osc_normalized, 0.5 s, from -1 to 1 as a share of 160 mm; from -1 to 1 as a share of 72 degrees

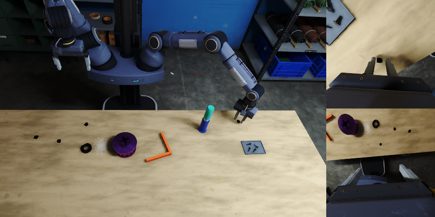R 402 -193 354, 0 0 -100, 0 -100 0, 110. L 444 646 32, -1 0 -100, -67 -74 1, 30. Base. Camera 1146 89 987, -63 10 -77, 6 99 8

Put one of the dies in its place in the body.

[0.000, 0.000, 0.000, 0.000, 0.000, 0.000, -1.00, -0.006, 0.021, -0.117, 0.000, 0.000, 0.000, 0.46, 0.000, 0.000, 0.000]
